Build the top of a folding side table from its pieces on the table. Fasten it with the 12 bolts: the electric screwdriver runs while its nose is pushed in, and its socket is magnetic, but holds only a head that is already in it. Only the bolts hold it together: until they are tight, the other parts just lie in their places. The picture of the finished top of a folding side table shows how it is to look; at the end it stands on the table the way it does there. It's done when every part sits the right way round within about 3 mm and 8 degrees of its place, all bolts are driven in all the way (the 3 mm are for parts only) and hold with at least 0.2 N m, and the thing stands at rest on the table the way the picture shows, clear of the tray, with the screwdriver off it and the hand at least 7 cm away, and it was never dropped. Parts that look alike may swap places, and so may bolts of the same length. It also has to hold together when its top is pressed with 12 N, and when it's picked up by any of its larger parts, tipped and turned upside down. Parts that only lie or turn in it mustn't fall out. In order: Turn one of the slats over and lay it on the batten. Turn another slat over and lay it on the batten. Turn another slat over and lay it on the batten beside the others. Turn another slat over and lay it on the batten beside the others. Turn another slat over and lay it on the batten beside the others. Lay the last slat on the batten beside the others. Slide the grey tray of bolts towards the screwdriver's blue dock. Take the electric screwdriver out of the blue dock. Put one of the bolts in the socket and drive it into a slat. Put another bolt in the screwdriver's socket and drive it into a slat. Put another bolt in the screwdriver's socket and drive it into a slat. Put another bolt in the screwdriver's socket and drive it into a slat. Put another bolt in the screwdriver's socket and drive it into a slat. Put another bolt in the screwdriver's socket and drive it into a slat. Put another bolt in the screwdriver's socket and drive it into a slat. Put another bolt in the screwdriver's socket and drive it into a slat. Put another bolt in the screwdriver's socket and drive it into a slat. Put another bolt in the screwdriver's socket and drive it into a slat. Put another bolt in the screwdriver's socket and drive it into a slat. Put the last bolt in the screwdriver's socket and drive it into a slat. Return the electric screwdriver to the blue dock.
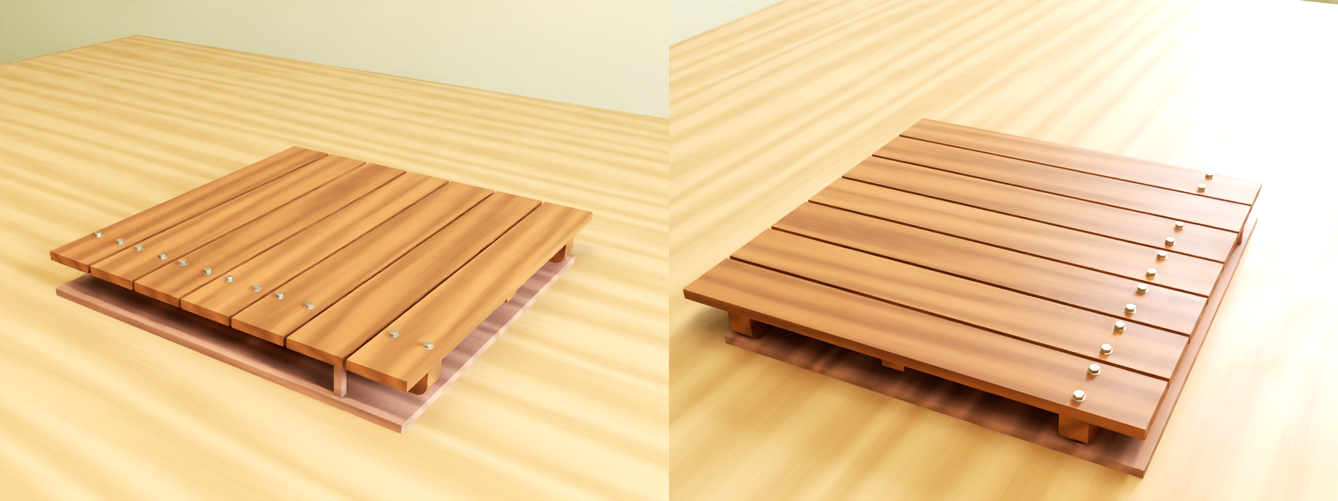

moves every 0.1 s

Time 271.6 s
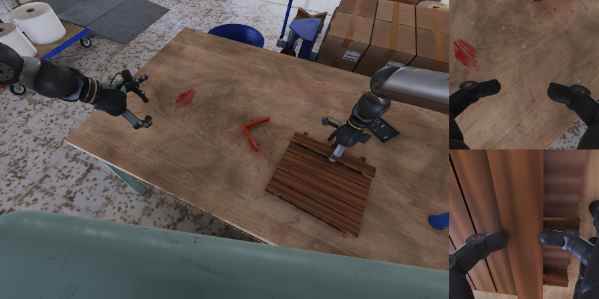C559 R602668346492599487551515584033t500473629i523578645m500524631r477584643e621557293 L444619358556576533529520406049t500534629i523397629m500468631r477398629e359556273

R501504500
R500505499
R500504499e500508500
R500502499 Le501501502
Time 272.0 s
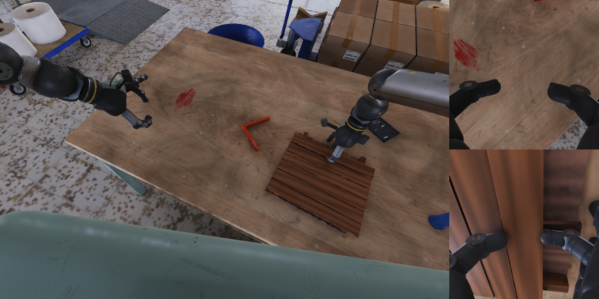C559 R602669347492599487551515584033t500473629i523578645m500524631r477584643e621558293 L444617358556576533529520406049t500534629i523397629m500468631r477398629e359556273

R501501499e499504500 L500499499
R500501500 Le501496503
R500503497e499505500
Le501496503
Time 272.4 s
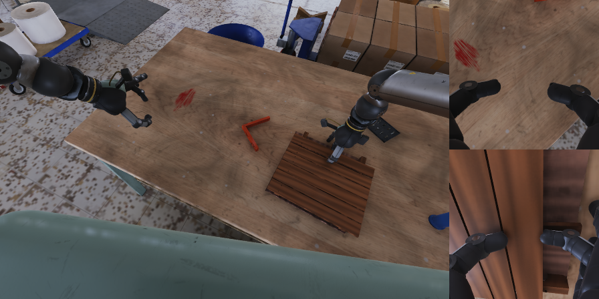C559 R602669347492599487551515585033t500473629i523578645m500524631r477584643e620558294 L444617358556576533529520406049t500534629i523397629m500468631r477398629e359556273

Re499504500
Rt500518492m500475486
hold
hold
